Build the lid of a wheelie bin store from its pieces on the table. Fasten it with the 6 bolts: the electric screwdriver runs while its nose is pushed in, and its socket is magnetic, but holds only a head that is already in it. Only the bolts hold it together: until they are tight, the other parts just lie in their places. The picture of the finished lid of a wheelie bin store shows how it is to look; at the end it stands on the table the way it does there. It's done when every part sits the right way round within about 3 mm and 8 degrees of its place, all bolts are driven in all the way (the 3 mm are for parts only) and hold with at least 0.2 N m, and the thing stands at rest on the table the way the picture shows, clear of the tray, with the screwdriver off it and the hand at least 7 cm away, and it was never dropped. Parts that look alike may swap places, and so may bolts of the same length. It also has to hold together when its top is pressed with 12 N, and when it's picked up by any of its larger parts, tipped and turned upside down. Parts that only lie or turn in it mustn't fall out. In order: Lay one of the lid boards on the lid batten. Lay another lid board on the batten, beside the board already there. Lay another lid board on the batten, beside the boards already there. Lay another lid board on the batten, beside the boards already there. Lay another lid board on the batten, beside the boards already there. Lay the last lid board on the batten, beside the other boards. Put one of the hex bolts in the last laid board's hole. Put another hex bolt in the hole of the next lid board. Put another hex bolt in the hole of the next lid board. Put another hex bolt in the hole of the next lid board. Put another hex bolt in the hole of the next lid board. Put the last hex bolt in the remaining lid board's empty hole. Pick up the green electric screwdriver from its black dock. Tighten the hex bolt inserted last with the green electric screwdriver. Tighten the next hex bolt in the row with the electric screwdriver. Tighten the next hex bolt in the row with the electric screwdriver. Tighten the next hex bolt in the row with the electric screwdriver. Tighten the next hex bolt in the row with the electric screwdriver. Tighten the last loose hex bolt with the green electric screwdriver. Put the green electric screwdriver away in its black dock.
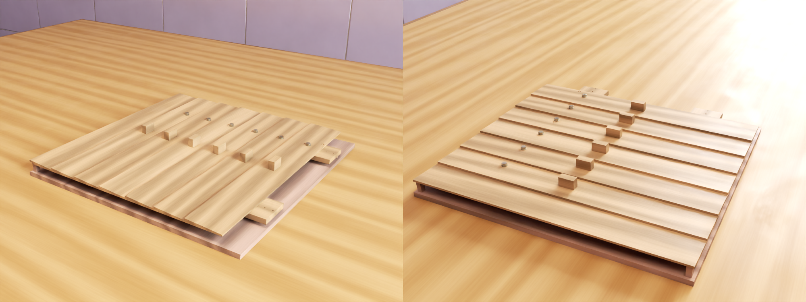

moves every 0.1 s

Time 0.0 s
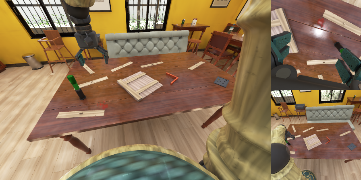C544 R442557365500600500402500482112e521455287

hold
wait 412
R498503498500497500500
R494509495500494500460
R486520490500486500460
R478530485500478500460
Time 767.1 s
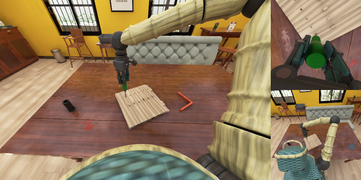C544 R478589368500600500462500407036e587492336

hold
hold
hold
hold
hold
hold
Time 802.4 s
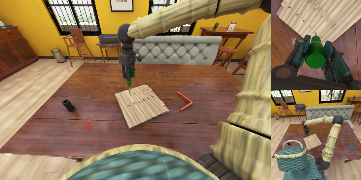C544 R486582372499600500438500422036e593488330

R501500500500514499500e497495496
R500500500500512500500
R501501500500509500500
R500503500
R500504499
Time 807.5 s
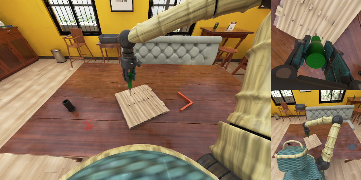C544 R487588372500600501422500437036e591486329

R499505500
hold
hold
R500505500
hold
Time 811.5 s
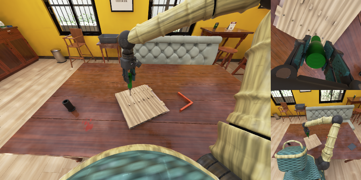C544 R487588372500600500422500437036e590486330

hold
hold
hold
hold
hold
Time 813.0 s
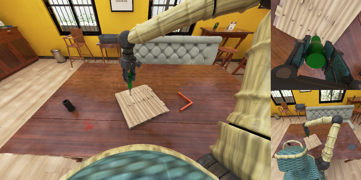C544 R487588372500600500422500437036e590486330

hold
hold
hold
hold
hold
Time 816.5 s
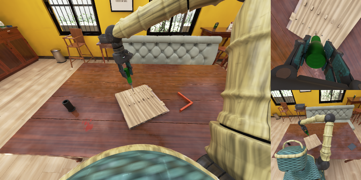C544 R483583379523597496424516437036e570483333

hold
hold
hold
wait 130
R500499499500501500500
R500499499501504500500
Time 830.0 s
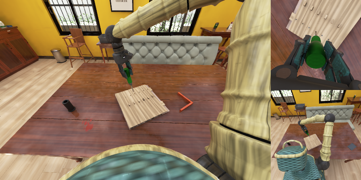C544 R483583379523597496424516437036e570483333

R501499499502507500500
R501500499503510499500
R501501498503513499500e496495495
R501501498504514499500
R501500499504513499500
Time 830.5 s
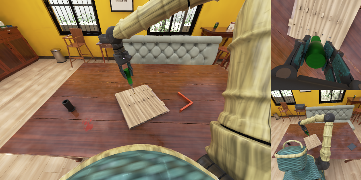C544 R484584378524597497412520457036e568480330

R500499498503511499500
R500501499502508500500
R501503499501504500500
R502504499e501502502
R501504499
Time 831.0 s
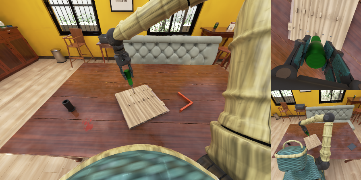C544 R484586378524597497408521466036e567478329

R500504499
R501503499
R501501500
R500501500
R500501500
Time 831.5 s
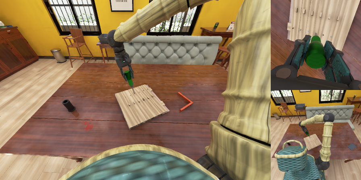C544 R485588378524597496408521466036e567479330

hold
R501500500
R503499500501501502500
R506498499501501503500
R510497498501500506500
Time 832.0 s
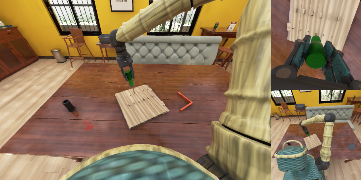C544 R486587378521598497407519467036e569479329

R513496498501500508500
R514496498502500509500e538506495
R514497498502500509500
R512498498501501508500
R511498498501501507500
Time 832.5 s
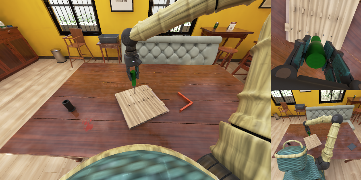C544 R493587377506600499405505468036e588482326

R508499498501500505500
R506499499501500504500
hold
hold
hold
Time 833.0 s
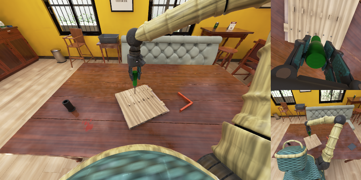C544 R496587376500600500405500468036e594483324

hold
hold
hold
hold
hold
hold
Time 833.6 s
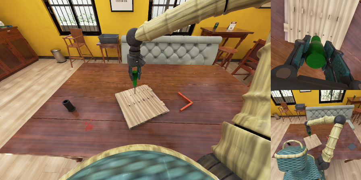C544 R496587376500600500405500468036e594483324

hold
hold
hold
hold
hold
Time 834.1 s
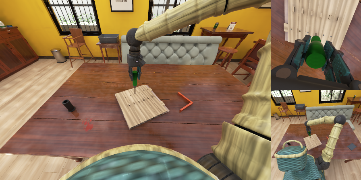C544 R496587376500600500405500468036e594483324

hold
hold
hold
hold
hold
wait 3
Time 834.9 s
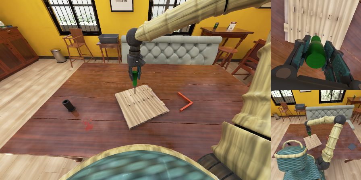C544 R496587376500600500405500468036e594483324

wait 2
R500500499
R501502499
R501504500
R500505500
R500505500
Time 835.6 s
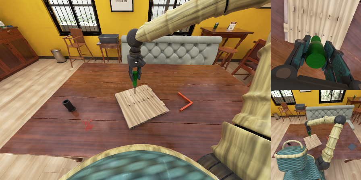C544 R496587376499600500405499468036e595484324

R500505500
hold
R500505500
hold
hold
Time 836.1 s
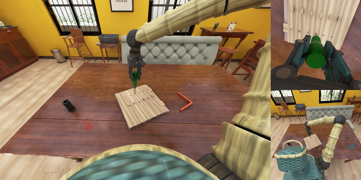C544 R496588376499600501405500468036e594484324

hold
R500505500
hold
hold
hold
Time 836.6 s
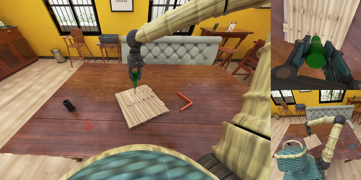C544 R496588376500600501405500468036e594484324

R500505500
hold
R499505500
hold
hold
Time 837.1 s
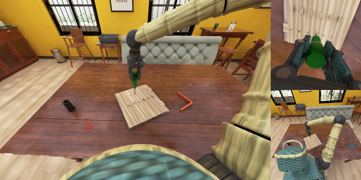C544 R496588376500600501405500468036e594483325

hold
hold
R500505500
hold
hold
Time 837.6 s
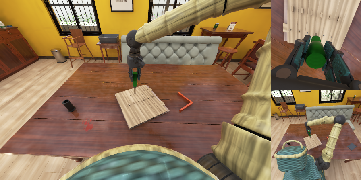C544 R496588376500600501405500468036e594483325

R500505500
hold
R500505500
hold
R500505500
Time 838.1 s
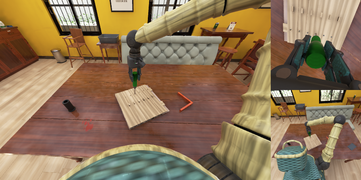C544 R496589376500600501405500468036e594484325

hold
hold
hold
R500505501
hold
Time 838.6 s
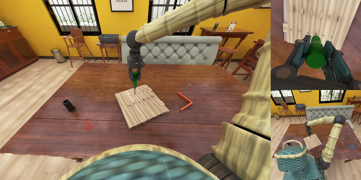C544 R496589376500600501405500468036e594484325

hold
hold
hold
hold
hold
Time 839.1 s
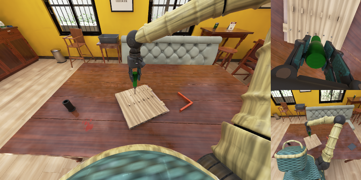C544 R496589376500600500405500468036e594484325

hold
hold
hold
hold
hold
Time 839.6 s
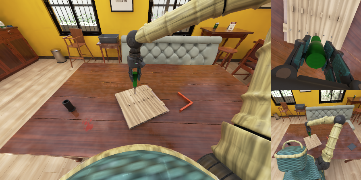C544 R496589376500600500405500468036e594484325

hold
hold
hold
hold
hold
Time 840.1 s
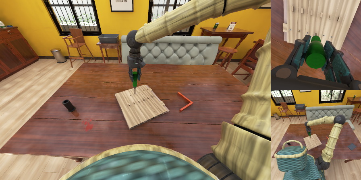C544 R496589376500600500405500468036e594484325

hold
hold
hold
hold
hold
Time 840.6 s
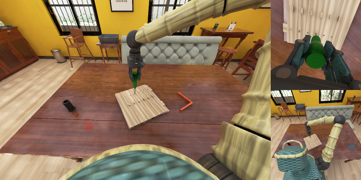C544 R496589376500600500405500468036e594484325

hold
hold
hold
hold
hold
